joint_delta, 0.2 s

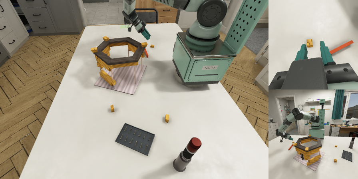R joints 22 73 -43 85 19 71 127, 218 -396 92, -64 20 -74, 24 97 6, 38. Camera 395 648 584, -4 -70 -72, -100 7 -1

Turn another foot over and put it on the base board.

R520548494457511512540500
